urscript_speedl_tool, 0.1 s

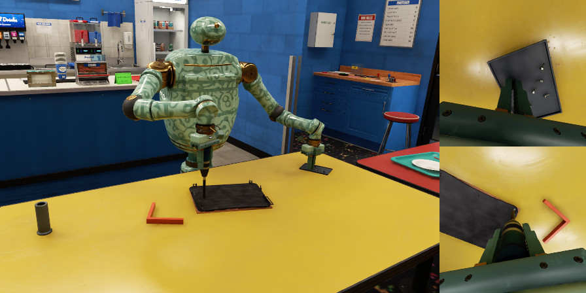R -39 464 1248, 1 100 -1, -62 0 -78, 36. L 491 645 1742, 0 100 0, 91 0 42, 6. Base. Camera 661, 1 30 95, 100 -3 0

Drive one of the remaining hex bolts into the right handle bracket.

speedl(in_tool([0.000, 0.000, 0.000, 0.00, 0.00, 0.00]), a=5) # right
rq_move(254) # right
speedl(in_tool([0.001, 0.004, 0.001, 0.00, 0.00, 0.00]), a=5) # left
rq_move(247) # left
set_base([0.000, 0.000, 0.00])
